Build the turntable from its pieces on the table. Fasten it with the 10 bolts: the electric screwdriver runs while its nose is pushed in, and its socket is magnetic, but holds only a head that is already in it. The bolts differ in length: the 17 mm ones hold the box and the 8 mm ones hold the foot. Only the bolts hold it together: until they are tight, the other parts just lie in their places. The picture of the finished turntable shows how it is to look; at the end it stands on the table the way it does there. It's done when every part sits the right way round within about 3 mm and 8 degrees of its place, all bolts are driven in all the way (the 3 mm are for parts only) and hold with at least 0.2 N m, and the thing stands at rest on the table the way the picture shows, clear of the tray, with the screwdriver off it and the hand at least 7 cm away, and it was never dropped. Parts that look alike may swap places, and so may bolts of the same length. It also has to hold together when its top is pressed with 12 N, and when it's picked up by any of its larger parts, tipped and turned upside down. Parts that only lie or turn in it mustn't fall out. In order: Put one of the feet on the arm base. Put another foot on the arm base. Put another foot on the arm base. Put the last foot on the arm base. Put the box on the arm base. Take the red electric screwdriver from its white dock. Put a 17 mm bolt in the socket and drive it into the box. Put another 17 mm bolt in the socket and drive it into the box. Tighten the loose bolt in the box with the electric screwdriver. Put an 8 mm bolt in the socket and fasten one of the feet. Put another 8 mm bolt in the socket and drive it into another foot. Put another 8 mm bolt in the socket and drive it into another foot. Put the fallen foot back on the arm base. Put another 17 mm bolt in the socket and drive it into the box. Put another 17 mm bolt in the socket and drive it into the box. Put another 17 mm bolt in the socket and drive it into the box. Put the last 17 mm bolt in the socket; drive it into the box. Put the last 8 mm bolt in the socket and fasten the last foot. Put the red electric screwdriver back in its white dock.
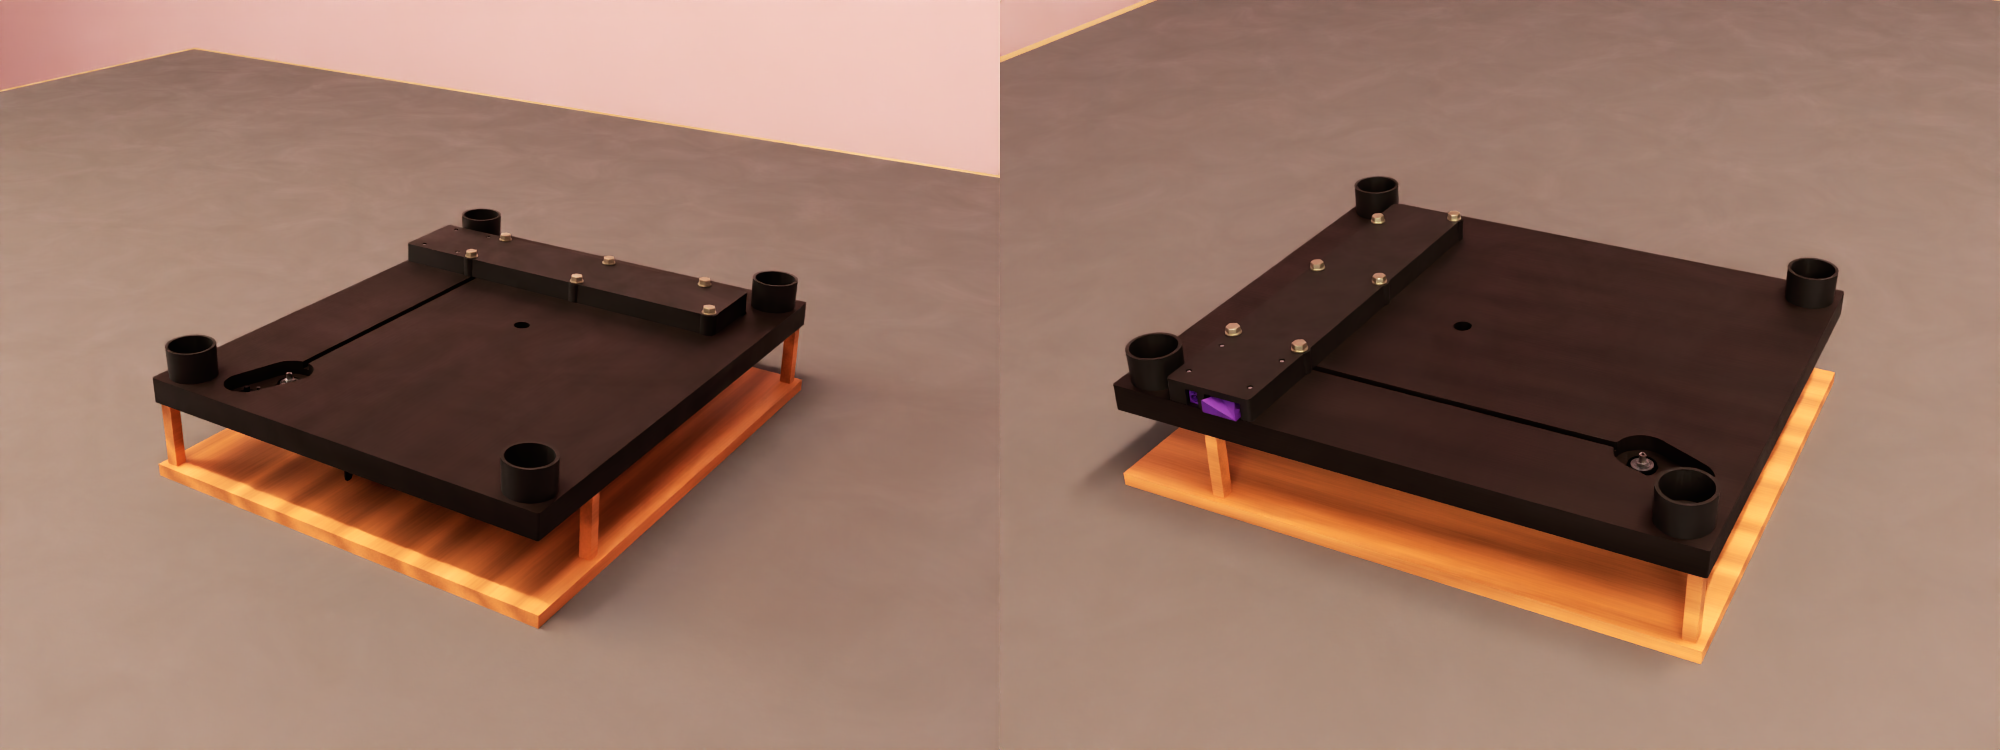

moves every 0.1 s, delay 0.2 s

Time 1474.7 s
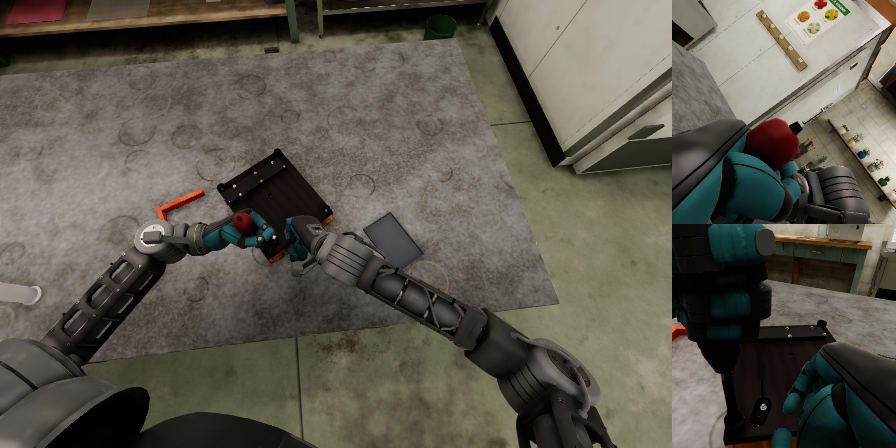C570 R469663294452587489478500598007t518531607i518563608m506543574r490540566e575625226 L467630283584499446446501416000t535435602i520462568m505463568r490466562e369624212

Lt500499500
L501503500m500493490
L501504499499500498500
hold
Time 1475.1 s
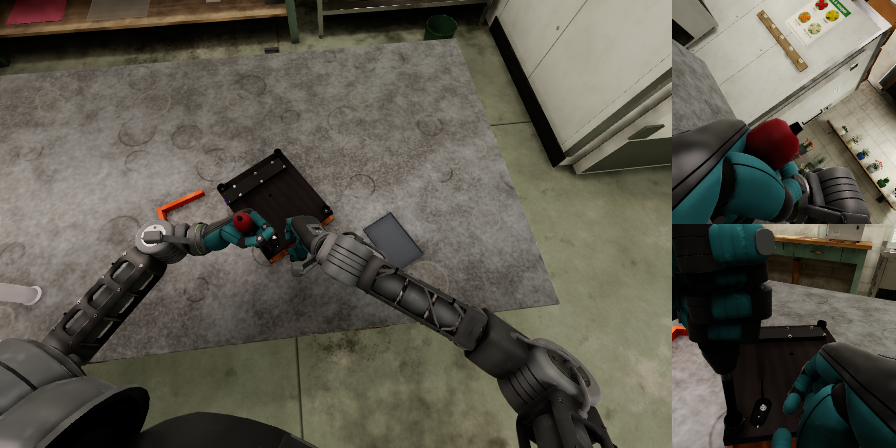C570 R469663294452587489479500598007t518531607i518563608m506543574r490540566e575625226 L467630284584498446446501416000t535436602i520462568m505463568r490466562e370625212

hold
Lr499491493
Li501491488
L500502500m500493490
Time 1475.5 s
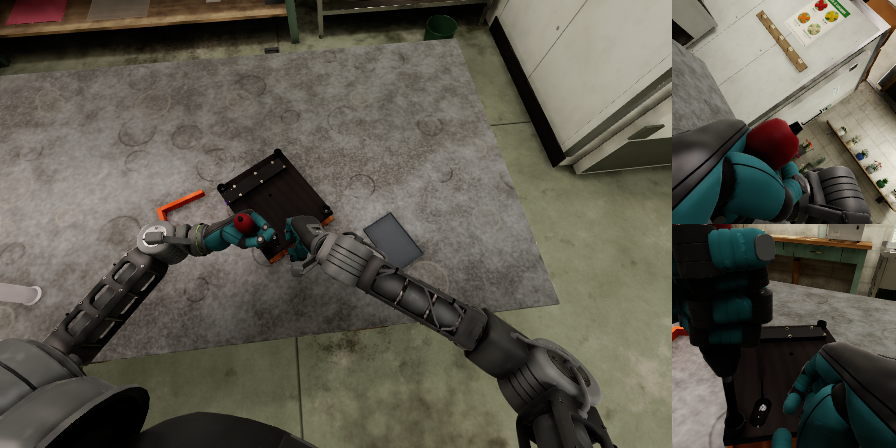C570 R469663294452587489479500598007t518531607i518563608m506543574r490540566e575625226 L468631283584498446446501416000t535436603i520462568m505463568r490466561e370625211

hold
L500503500
hold
hold
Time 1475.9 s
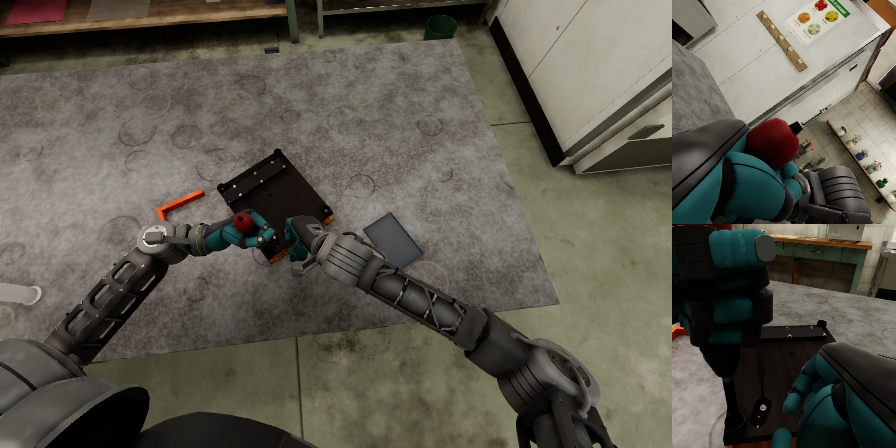C570 R469663294452587489479500598007t518531607i518563608m506543574r490540566e575625226 L468631283584498446446501416000t535436603i520462568m505463568r490466561e370625211

Lm501493490
L500503500
hold
hold
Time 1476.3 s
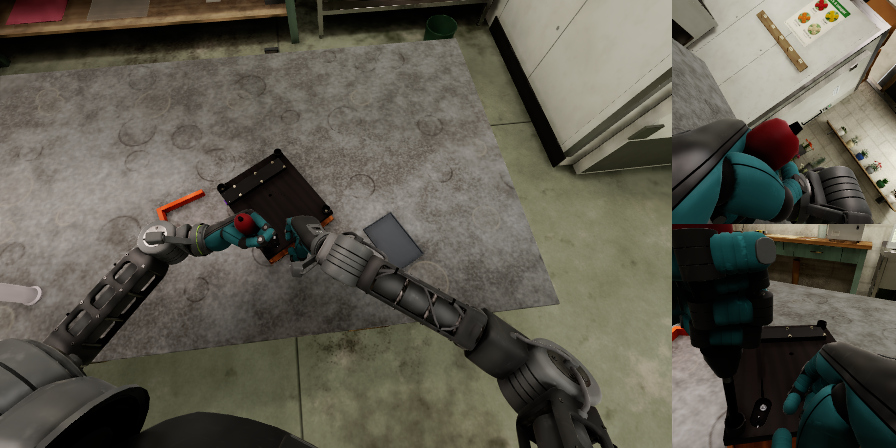C570 R469663294452587489479500598007t518531607i518563608m506543574r490540566e575625226 L468631284584498446446501416000t535436603i520462568m506463568r490466561e370625211

Li500491489r500491493
Lm500493490
L500502500
Lt499498498
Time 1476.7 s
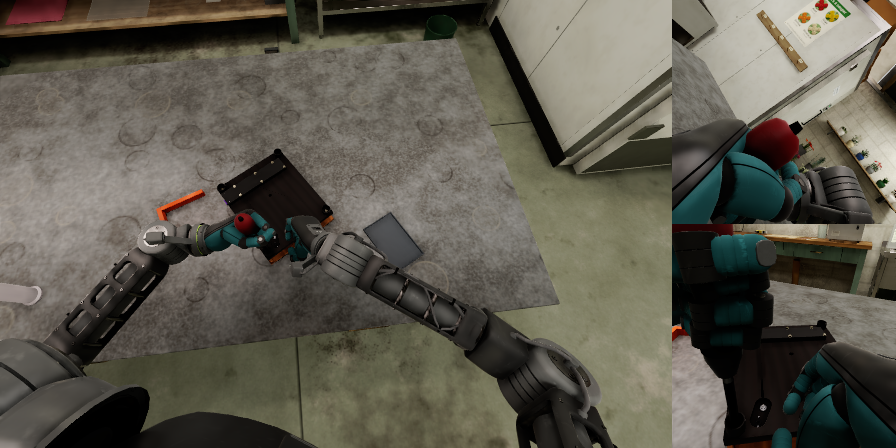C570 R469663294452587489479500598007t518531607i518563608m506543574r490540566e575625226 L468631284584498446446501416000t535436603i520462568m506463568r491466562e370625211

hold
L500503500i501492488
Lt499498499m499493490r499491493
hold
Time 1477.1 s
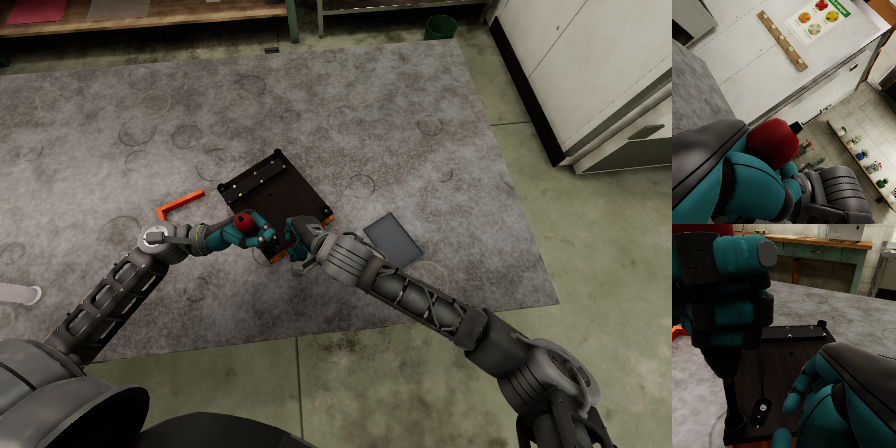C570 R469663294452587489479500598007t518531607i518563608m506543574r490540566e575625226 L468631284584498446446501416000t535436602i520462568m506463568r491466562e370625211

L500503500t499497499
hold
hold
hold
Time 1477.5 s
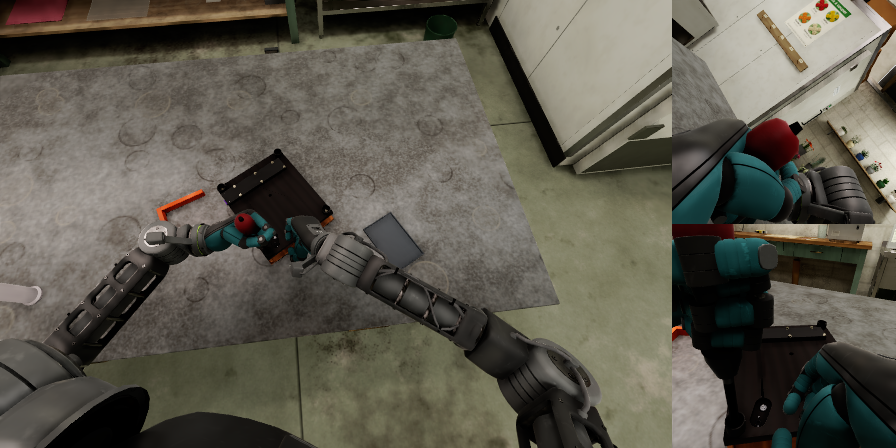C570 R469663294452587489479500598007t518531607i518563608m506543574r490540566e575625226 L468632284584498446446501416000t535436602i520462568m505463568r491466562e370625211

L500503499t498497498i502492488
hold
Lt499498498m500493490
Lt500499499
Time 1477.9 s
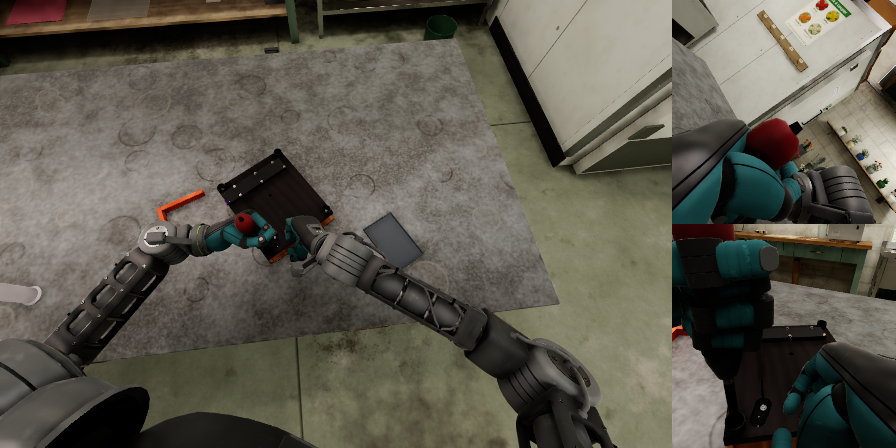C570 R469663294452587489479500598007t518531607i518563608m506543574r490540566e575625226 L468632284584498446446501416000t535435603i520462568m505463568r491466562e370625211

L500502500
Li501492488
hold
Lr499491493
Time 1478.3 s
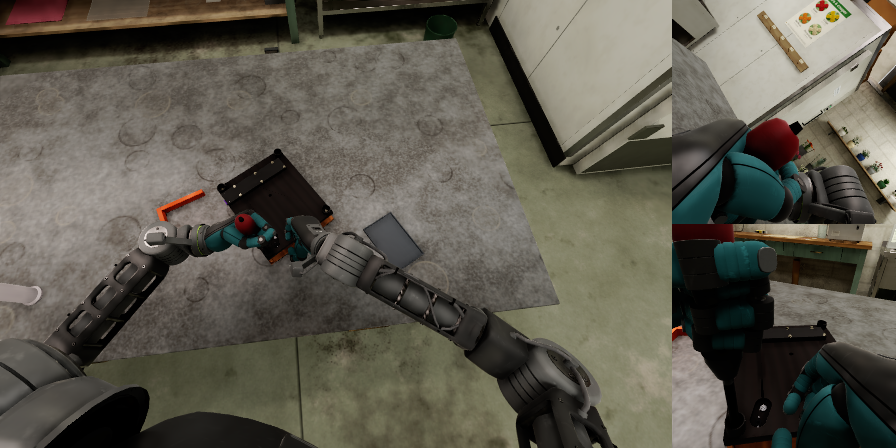C570 R469663294452587489479500598007t518531607i518563608m506543574r490540566e575625226 L468632284584498446446501416000t535436602i520462568m505463568r491466562e370625211

hold
hold
L500503499
hold
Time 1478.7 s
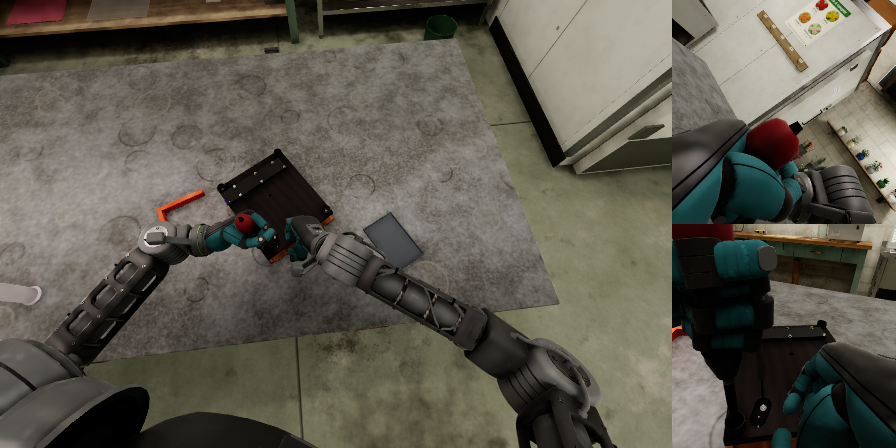C570 R469663294452587489479500598007t518531607i518563608m506543574r490540566e575625226 L468632284584498446446501416000t535436602i520462568m505463568r491466562e370625211

Lm501493489
hold
L500503500
hold
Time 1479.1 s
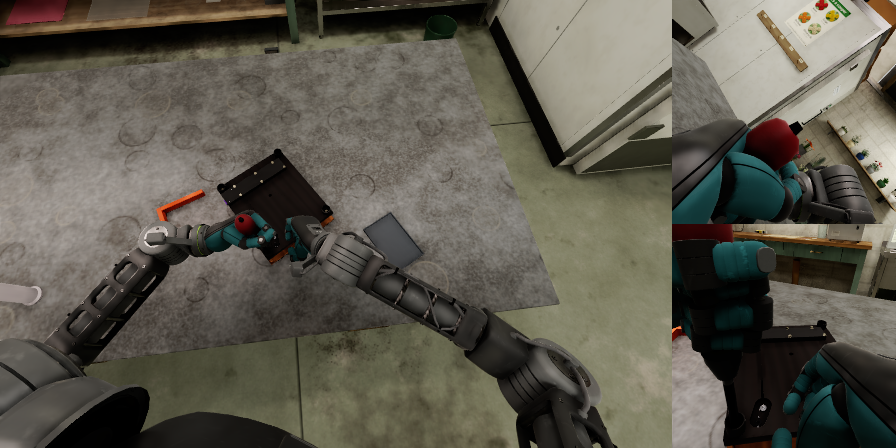C570 R469663294452587489479500598007t518531607i518563608m506543574r490540566e575625226 L468632283584498446446501416000t535436602i520462568m506463568r491466562e370625211

L499503500m500493489
Li500492488
hold
L500503499
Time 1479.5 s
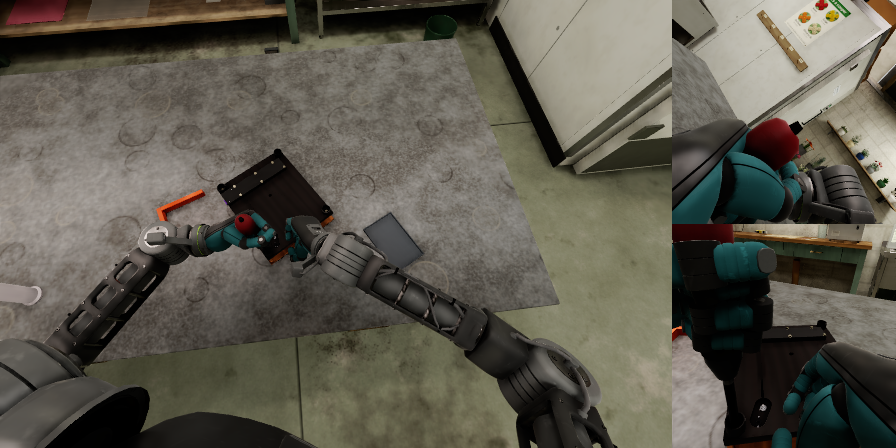C570 R469663294452587489479500598007t518531607i518563608m506543574r490540566e575625226 L467632284584498446446501416000t535436602i520462568m506463568r491466562e370625211

hold
Li501492488m499493489
hold
hold
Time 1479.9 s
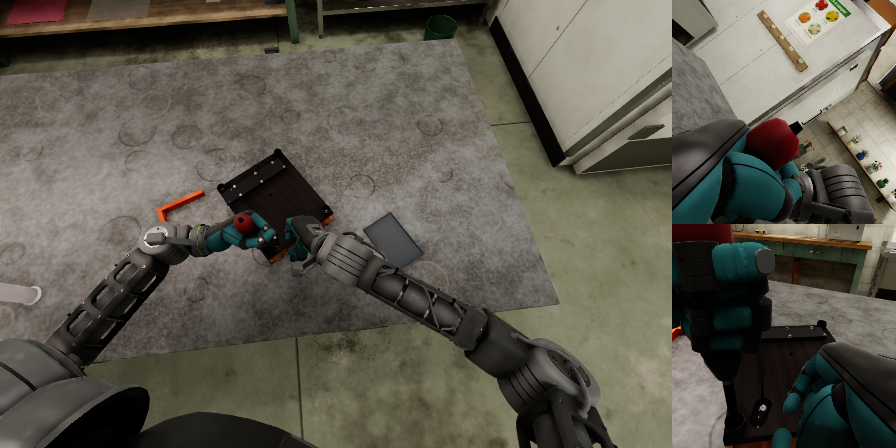C570 R469663294452587489479500598007t518531607i518563608m506543574r490540566e575625226 L467632283584498446446501416000t535436602i520462568m506463568r491466562e371625211

L500504500
hold
hold
hold
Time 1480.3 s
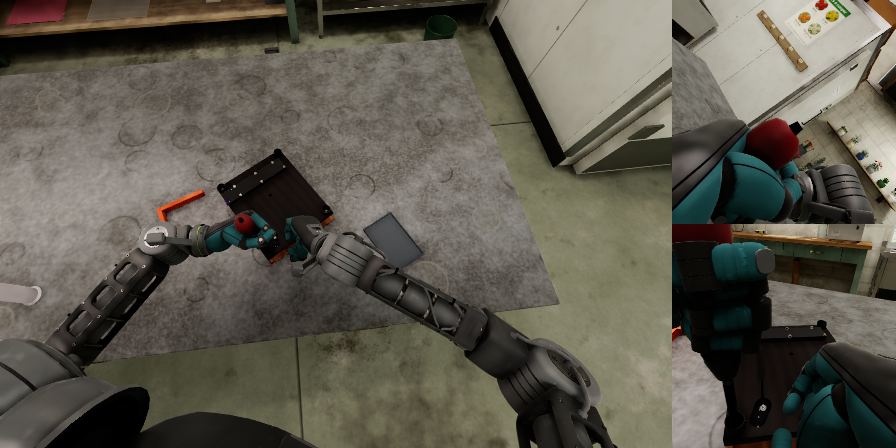C570 R469663294452587489479500598007t518531607i518563608m506543574r490540566e575625226 L468632283584498446446501416000t535436602i520462568m505464568r491466562e371625211

hold
L500502500499499499500m500492490
L501499500500498499500
L501496501500497500500
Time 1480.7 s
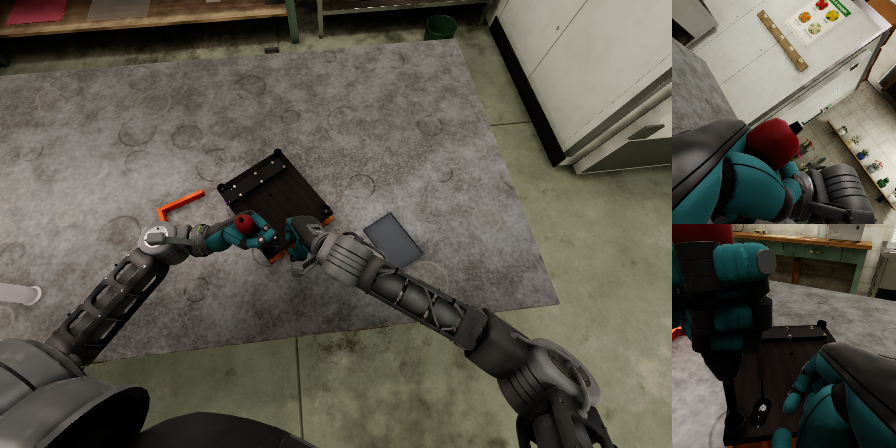C570 R469663294452587489479500598007t518531607i518563608m506543574r490540566e575625226 L468632283584498446446501416000t535436602i520462568m505464568r491466562e370625211

L501492501500497500500
L500491501500497500500
Lr499492493
Lm501493490
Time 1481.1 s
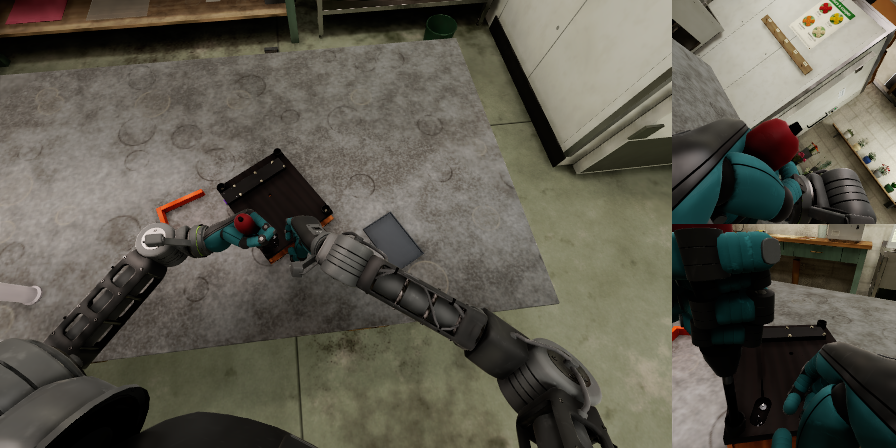C570 R469663294452587489478500598007t518531607i518563608m506543574r490540566e575625226 L468631284586499449449500414000t535436602i520462568m505463568r490466562e370625210

L500499500500500499500
Li502492488
hold
L500500500501500501500
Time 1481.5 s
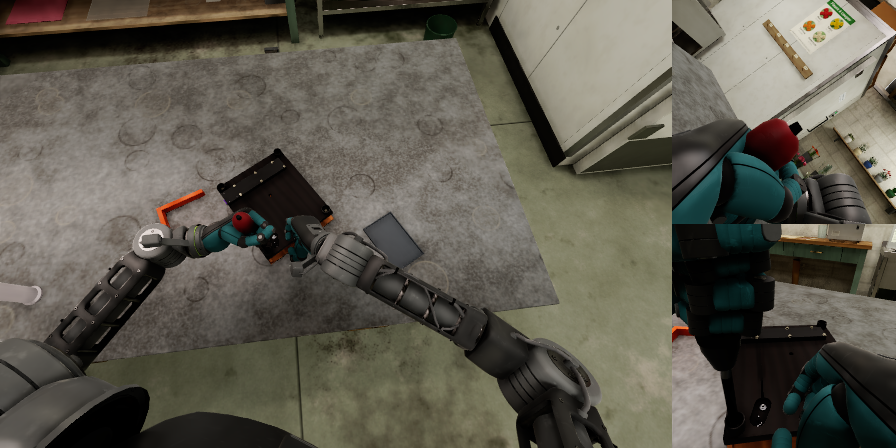C570 R469663294452587489478500598007t518531607i518563608m506543574r490540566e575625226 L468629284587498450450501413000t535436602i520462568m506463568r490466562e370624209

hold
hold
hold
hold
Li501492488
Lm500493490
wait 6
Lr500491493
hold
Lm499493490
hold
hold
hold
hold
hold
Lm500493490
hold
Li501491488
Lm501493490
hold
hold
hold
hold
Lr499492492
hold
hold
hold
hold
hold
Lm500492490r499491493
hold
hold
hold
hold
Lr500491493
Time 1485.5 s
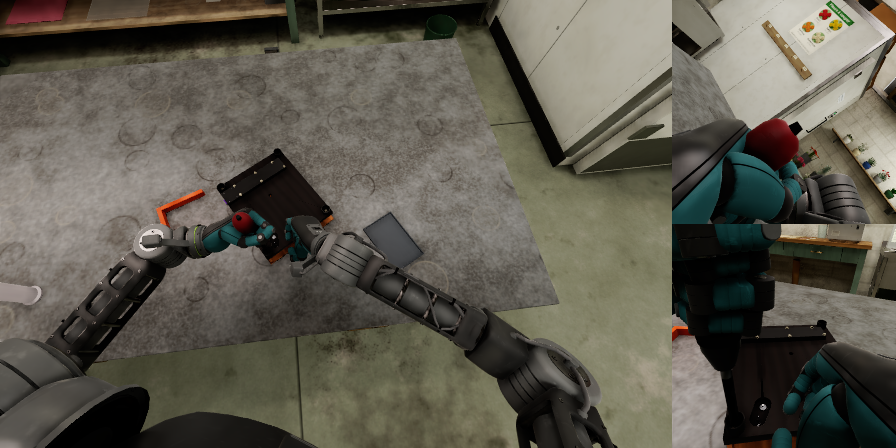C570 R469663294452587489479500598007t518531607i518563608m506543574r490540566e575625226 L468629284587498450450501413000t535436602i520462568m505463568r491466562e370625209

hold
hold
hold
hold
Lm499493490
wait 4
Lm500493490r499491493
hold
hold
hold
R500499500 L500498501m501493490
R502495500 L500493501
R506490501 L500486501
R510484503 L499473502501501501500e490491507
R511478504 L500461504501502500500
R509471504 L502455510502504498500e489495524
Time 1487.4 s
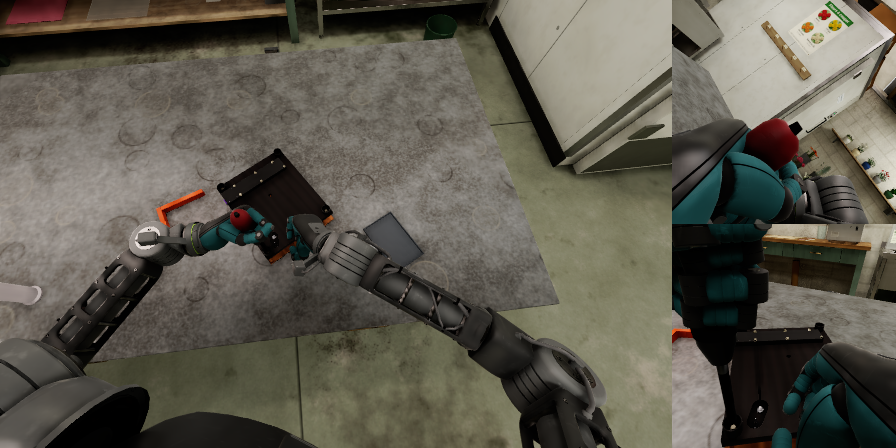C570 R471660294452587489479500598007t518531607i518563608m506543574r490540566e576624226 L468625284587498450450501413000t535436602i520462568m506463568r491466562e370624209

R506466502 L504458516503506496500
R504469501 L507469523504510494500
R502476501 L509482529505512493500
R500487501 L509489531505513491500
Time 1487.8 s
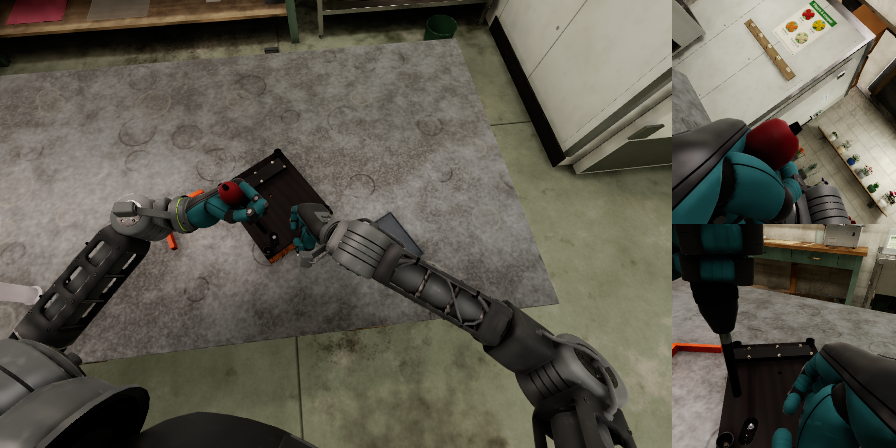C570 R474648295452587490479500598007t518531607i518563608m506543574r490540566e580620228 L469608289582496444444506417000t535436602i520462568m506463568r491466562e366623219

R500496500 L508491531504514491500i501491489
L509486530504514491500e524510554
R500500500 L509480528504513491500m500493490
L507479523503511493500
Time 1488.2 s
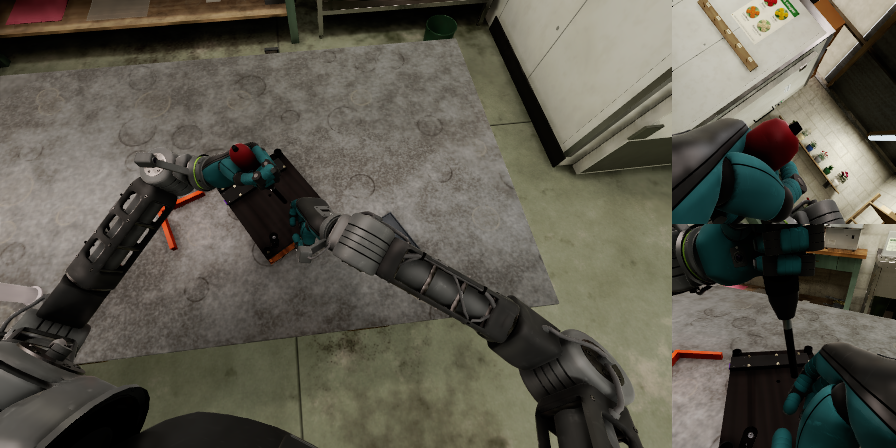C570 R474643295452587489479500598007t518531607i518563608m506543574r490540566e580618229 L472602301568490428430519431000t535436602i520462568m506463568r491466562e374630242

L505483515502508495500
L503491507
hold
L500500500501500500500
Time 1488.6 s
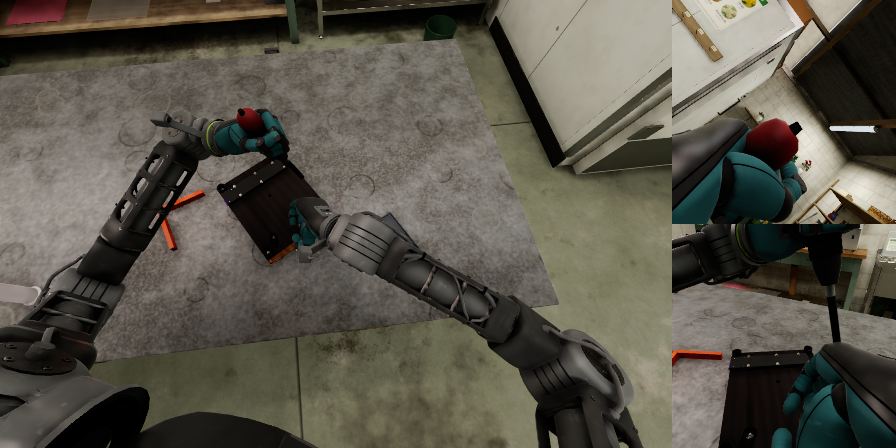C570 R474643295452587489479500598007t518531607i518563608m506543574r490540566e580618229 L475594309556486418423529443000t535436602i520462568m506463568r491466562e384632260

hold
hold
hold
L499499500
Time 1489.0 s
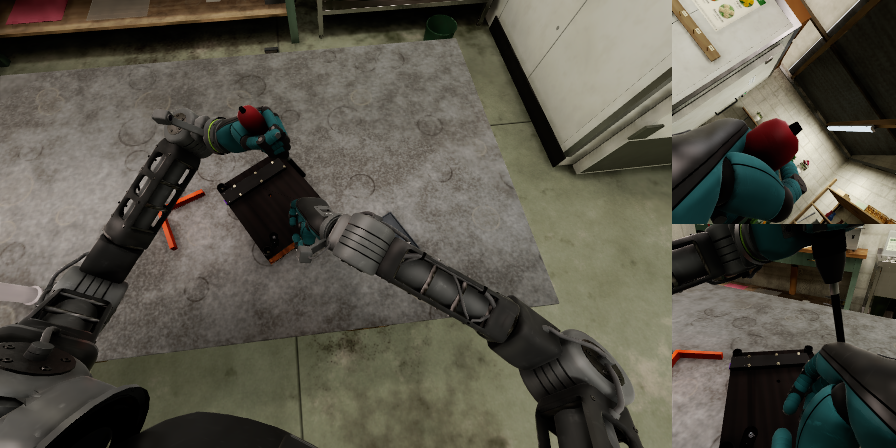C570 R474643295452587489479500598007t518531607i518563608m506543574r490540566e580618229 L475594309555486418423529443000t535436602i520462568m506463568r491466562e385632261

hold
B500500501
Lm499493490 B500500508
B500500520
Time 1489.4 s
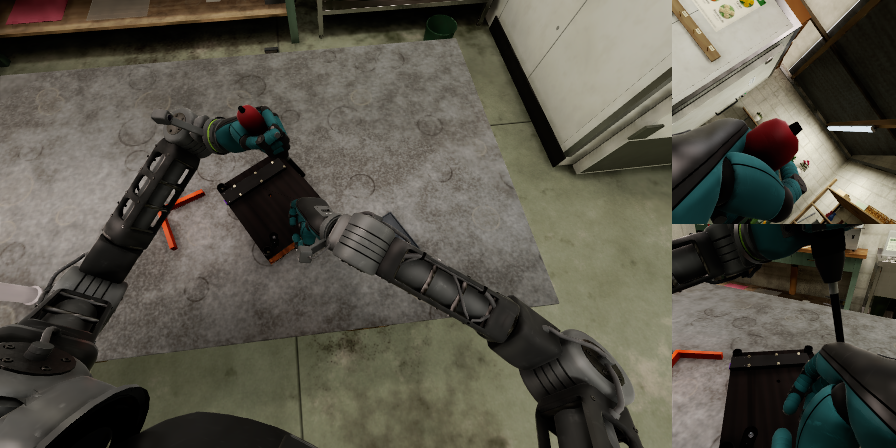C570 R474643295452587489479500598007t518531607i518563608m506543574r490540566e580618229 L475594309555486418423529443000t535436602i520462568m506463568r491466562e385632261

Li502492488 B500500535
B500500548
B500500559
Lm500493490 B500500567
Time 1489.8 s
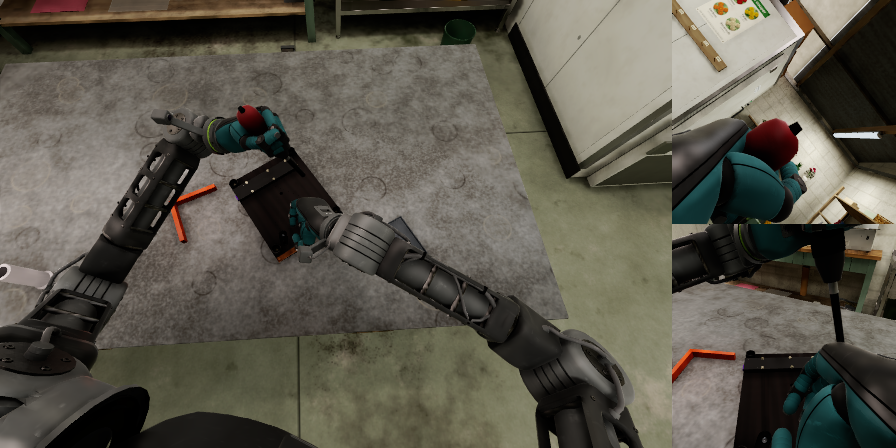C569 R474638302452587487474500597007t518531607i518563608m506543574r490540566e583612239 L473589316559486421426529440000t535436602i520462568m505463568r491466562e387626265

B500500573
B499500574
B499500572
Lm501492490 B500500568
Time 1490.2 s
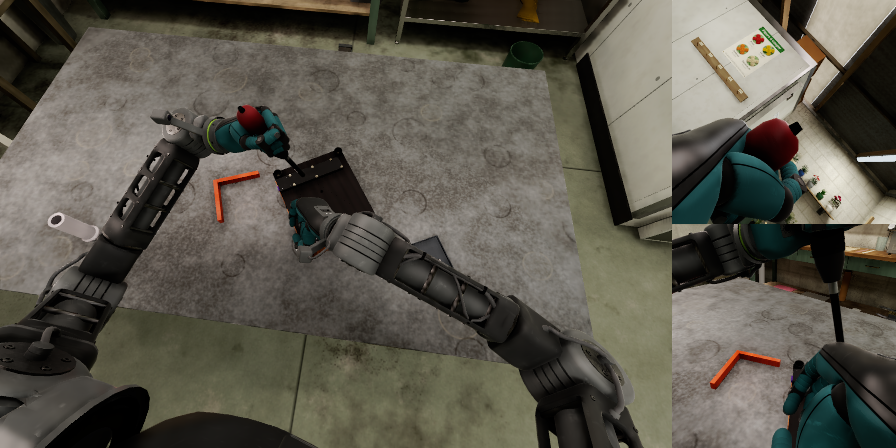C569 R478642298453587487473500596007t518531607i518563608m506543574r490540566e589616235 L478593312560486421426529439000t535436602i520462568m505464568r491466562e392630261

Li501491488 B500500560
B500500550
B500500537
B500500523
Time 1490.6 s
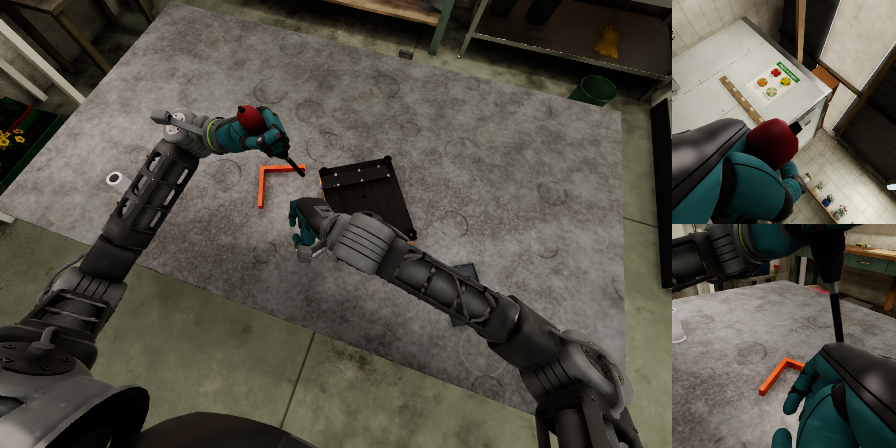C569 R476641301452587487475500597007t518531607i518563608m506543574r490540566e585615237 L476592315559486420425529440000t535436602i520462568m506463568r491466562e389629265

hold
hold
Lm500493489
hold
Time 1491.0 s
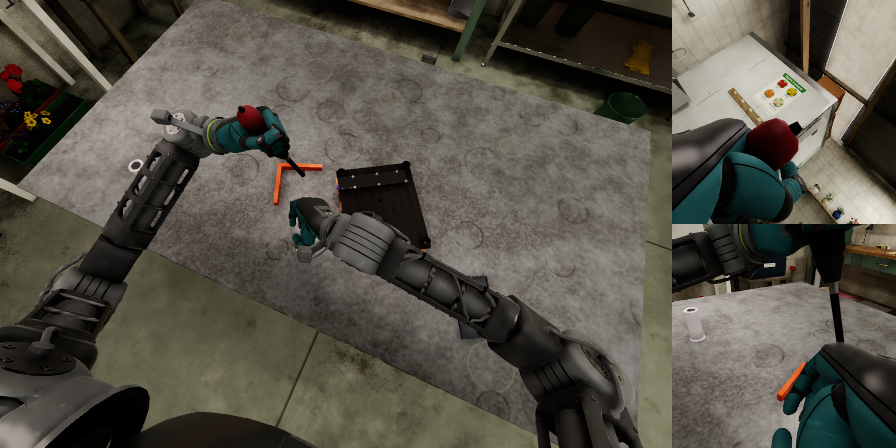C569 R478641300452587488477500597007t518531607i518563608m506543574r490540566e585615236 L478592314557486419424529441000t535436602i520462568m506463568r491466562e389629263

Lr500491493
hold
hold
hold
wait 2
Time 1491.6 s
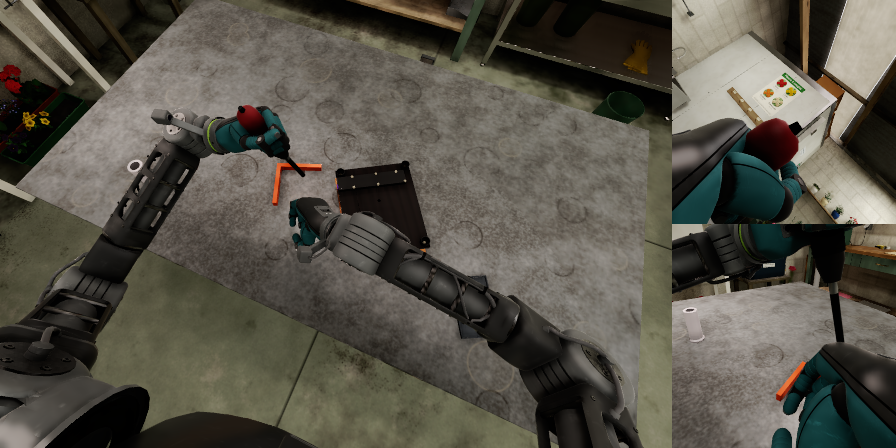C569 R478641299452587488477500597007t518531607i518563608m506543574r490540566e585615236 L478592314557486419424529441000t535436602i520462568m505464568r491466562e389629263

Lm499492490
Lr499491493
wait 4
Lm500493489
hold
R502499500 L498500501
R511497501501500500500 L489500504500496501500m501492490
R522493502503501501500 L478501509500491502500i501492488
R535489503505501502500 L465503515500487503500
R544487503505501502500 L456505520499484504500
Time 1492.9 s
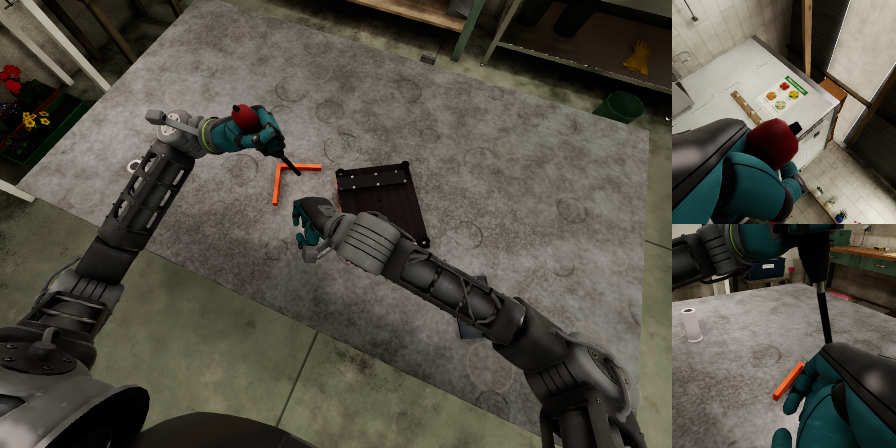C569 R481640300452587489477499597007t518531607i518563608m506543574r490540566e586615235 L475592315560486422427528438000t535436602i520462568m506464568r491466562e388629262

R547485505505501501500 L453505520499483504500e477491475
R547485505506501501500 L453504518499482504500
R546485504506501502500e530483473 L454504518499482504500
R545486503505501502500 L455506518498483504500
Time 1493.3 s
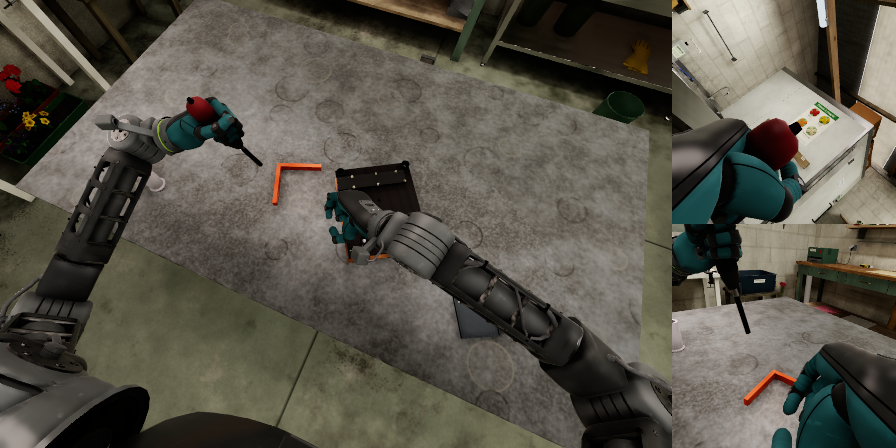C569 R497635301450587496478492597007t518531607i518563608m506543574r490540566e599611226 L459594323576488436440524424000t535436602i520462568m506463568r491466562e379626253

R544486503505501502500 L456506518498483504500m500493489
R544486504506501502500 L456505518497482503500e492496479
R544486504506501501500 L456505517497482503500
R544485505506501501500 L456505518497482503500
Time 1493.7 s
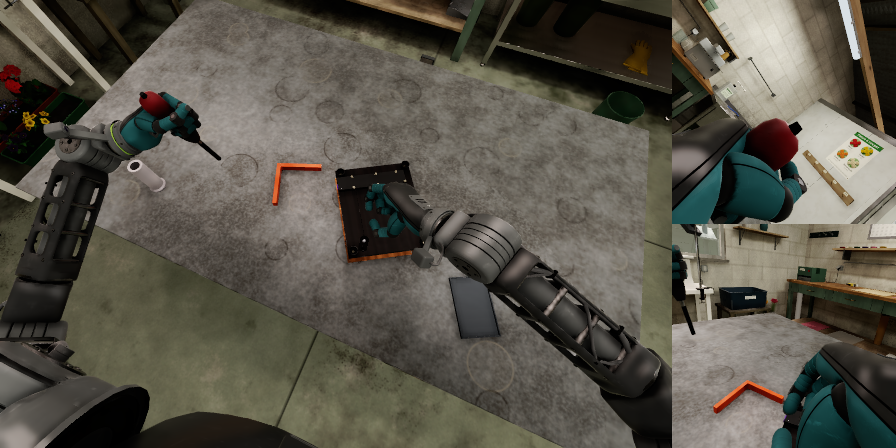C569 R519628304447585505481482596007t518531607i518563608m506543574r490540566e611604214 L438597332592491462464518409000t535436602i520462568m506464568r491466562e374624242

R544484506506501501500 L456503519497482503500e494495487
R545484506506501502500 L455503519497483503500
R545484505505501502500 L454503519497483503500
R546483504505501501500 L454503518497482502500e495493490
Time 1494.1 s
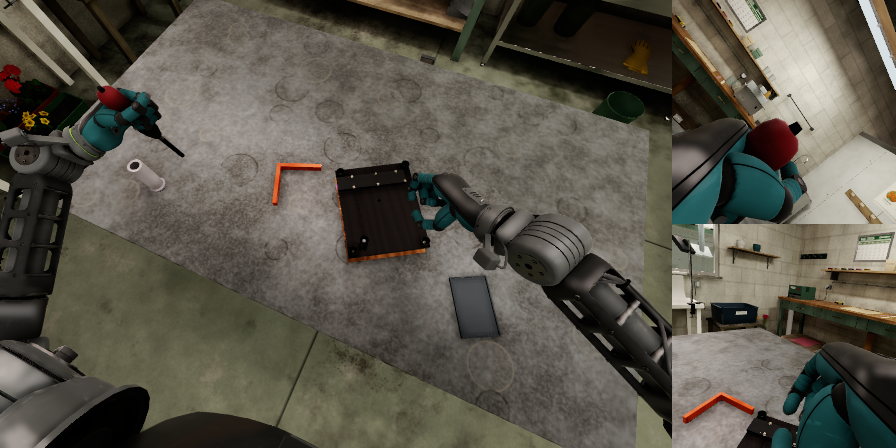C569 R538621306446583514482473595007t518531607i518563608m506543574r490540566e619597203 L419599341599493488489512401000t535436602i520462568m506464568r491466562e372622235

R546483503506501501500 L455504517496482502500
R545485502506501502500 L457504516496482502500m499492490
R545485503506501502500 L458505516496482502500
R546483504506501501500 L461507516496484501500
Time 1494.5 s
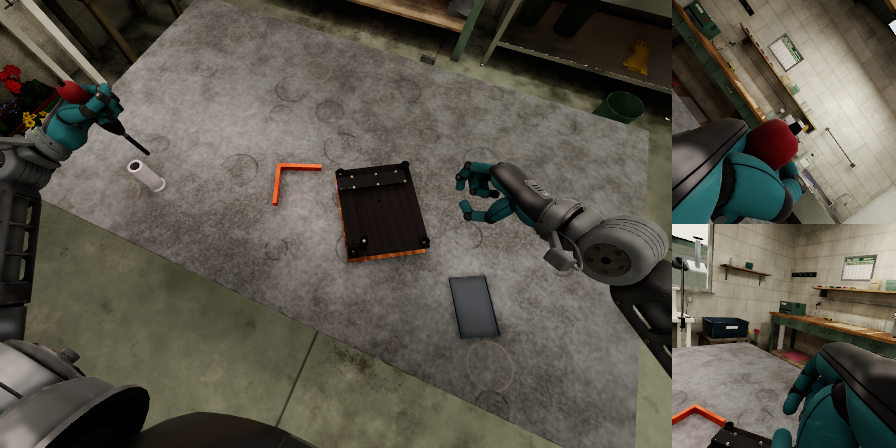C569 R557614308444580522484464592007t518531607i518563608m506543574r490540566e623591193 L399601350599496514514506401000t535436602i520462568m506464568r491466562e369620231

R547483505506501501500 L471516512497488501500e498498497
R547484506506501501500 L482524507499492501500
R546485505506501501500 L493524503
R545485503506501501500e500500497 L499518502m500493490
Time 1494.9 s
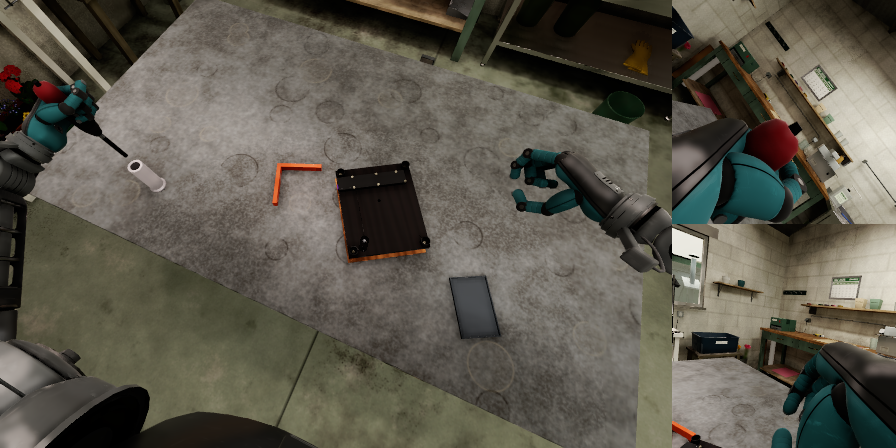C569 R577607310443577529487456589007t518531607i518563608m506543574r490540566e624590187 L385607356594498534534502406000t535436602i520462568m505463568r491466562e369619230

R544486503506501501500 L500509502
R544485503506501501500 L499503501499500501500
R537489503504501501500 L500499500m501492490
R527492503503501501500 L500499500499500501500r499492492
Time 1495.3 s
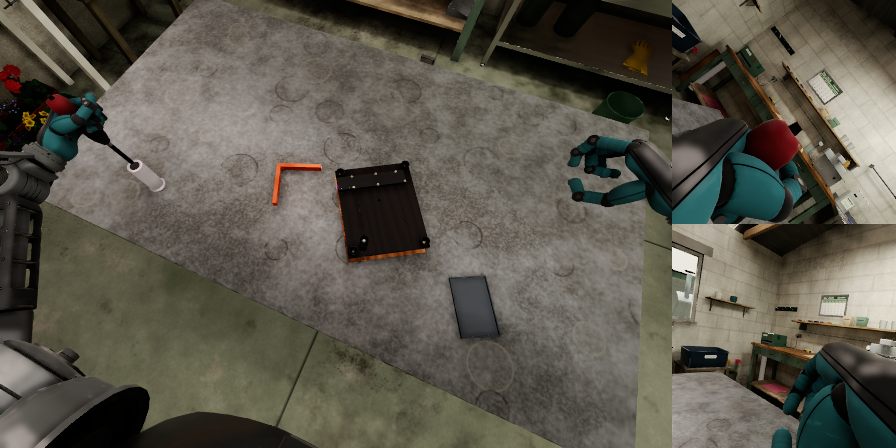C569 R597600311442573537489448585007t518531607i518563608m506543574r490540566e623590185 L383613357593498536536502407000t535436602i520462568m505463568r491466562e371622230

R515496502 L500499500
hold
hold
hold
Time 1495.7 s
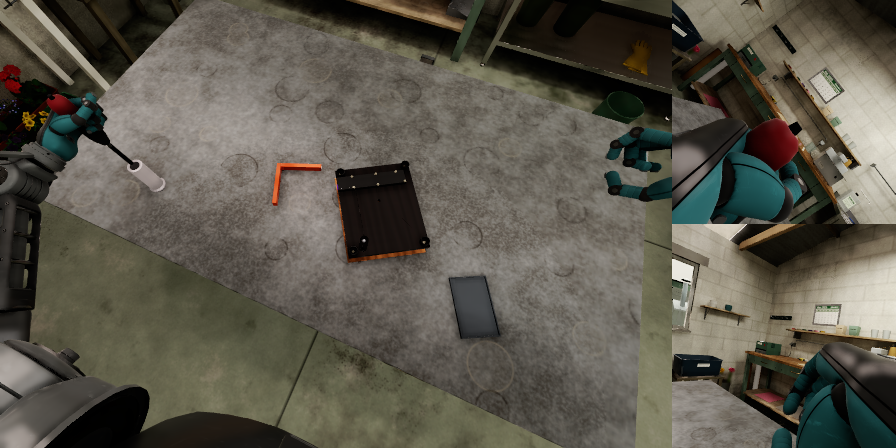C569 R607597312442571540490445583007t518531607i518563608m506543574r490540566e623592187 L384613357593498536536501407000t535436602i520462568m506463568r490467562e371622230

hold
hold
hold
Lm500493489r500491493
hold
hold
hold
hold
hold
hold
hold
hold
hold
Lm500492490
Lr499491493
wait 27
Lm499493490
hold
hold
L500504500
L501509500
L501517500r500491492
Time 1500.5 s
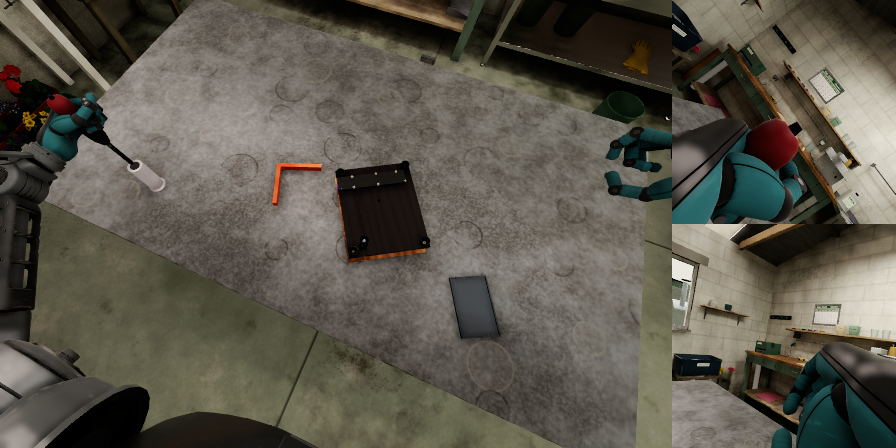C569 R607597312442571540490445583007t518531607i518563608m506543574r490540566e623592187 L384613357593498536536501407000t535436602i520462568m505464568r490466562e371622230

L501522501m500492490
L501525501
L500524500m501493490
L499524499e506506502
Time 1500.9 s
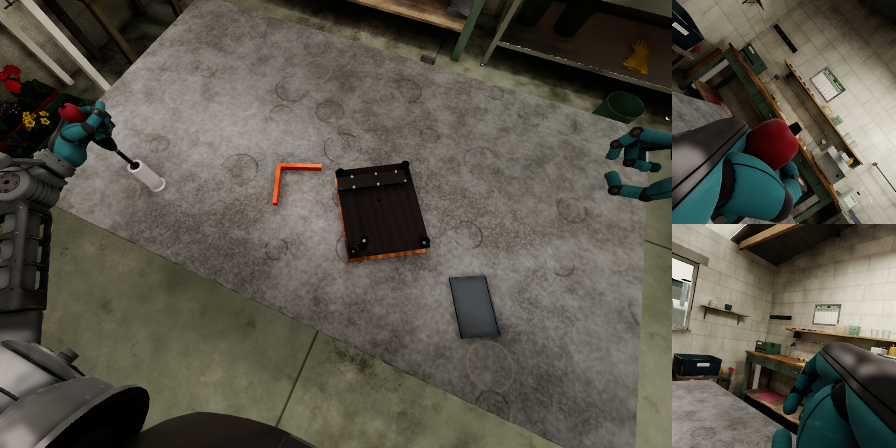C569 R607597312442571540490445583007t518531607i518563608m506543574r490540566e623592187 L384620357593498536536501407000t535436602i520462568m505464568r491466562e374625231

L498524500
L499520500
L500515500
L500508500
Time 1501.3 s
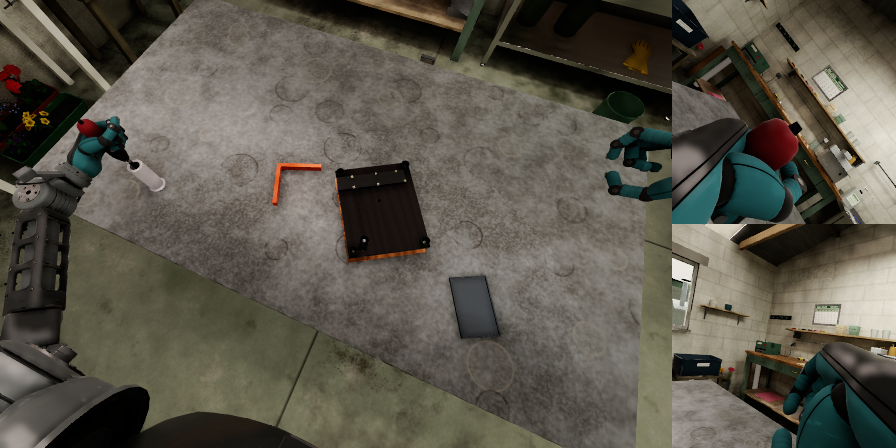C569 R607597312442571540490445583007t518531607i518563608m506543574r490540566e623592187 L384631357593498536536501407000t535436602i520462568m506464568r491466562e378628232

hold
Lr499491493
Li501491488
hold
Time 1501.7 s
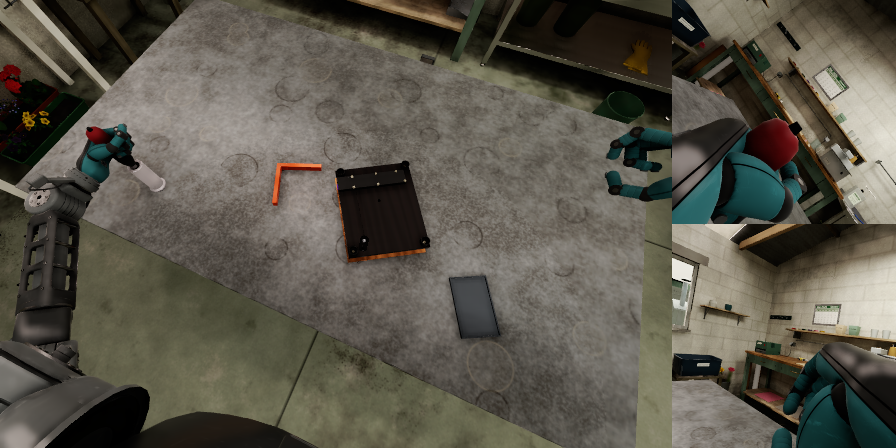C569 R607597312442571540490445583007t518531607i518563608m506543574r490540566e623592187 L384635356593498536536501407000t535436602i520462568m506464568r491466562e379630233

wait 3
L500501500
L500503501
L500505501
L500504500m500493489
L500504500
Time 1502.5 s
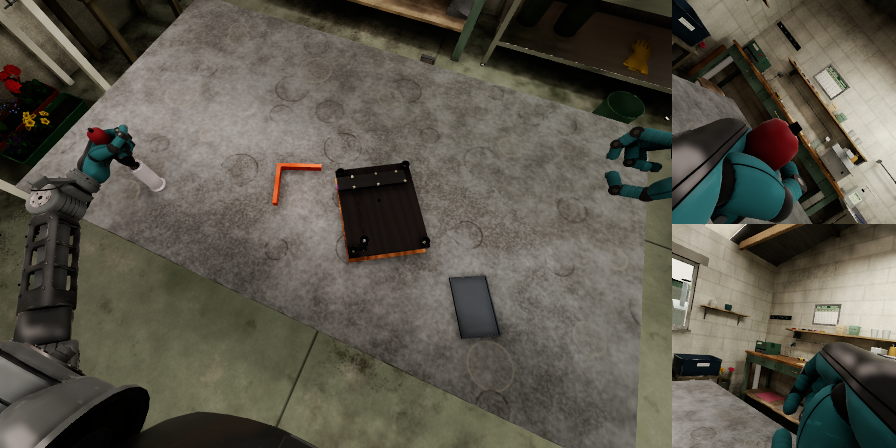C569 R607597312442571540490445583007t518531607i518563608m506543574r490540566e623592187 L384636357593498536536501407000t535436602i520462568m506464568r491466562e380630233

L500503500
L500503501
L500502501
L500502501
